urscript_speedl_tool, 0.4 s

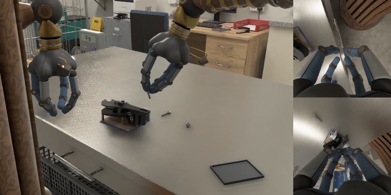R 18 337 930, -41 91 3, -67 -28 -68, 6, tips 0 -9 179, 11 2 180, 1 17 179, -17 -1 179. L -264 380 858, 0 100 0, -18 0 -98, 29, tips 0 24 179, 24 0 179, 0 -24 179, -23 1 179. Base. Camera 488, 0 37 93, 100 -1 0

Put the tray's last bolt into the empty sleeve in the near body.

speedl(in_tool([-0.146, 0.005, 0.049, -0.51, -0.24, -0.37]), a=5) # right
rq_move(255) # right
set_thumb([0.000, 0.000, 0.000]) # right
set_index([0.000, 0.000, 0.000]) # right
set_middle([0.000, 0.000, 0.000]) # right
set_ring([0.000, 0.000, 0.000]) # right
speedl(in_tool([0.000, 0.000, 0.000, 0.00, 0.00, 0.00]), a=5) # left
rq_move(218) # left
set_thumb([0.000, 0.000, 0.000]) # left
set_index([0.000, 0.000, 0.000]) # left
set_middle([0.000, 0.000, 0.000]) # left
set_ring([0.000, 0.000, 0.000]) # left
set_base([0.000, 0.000, 0.000])
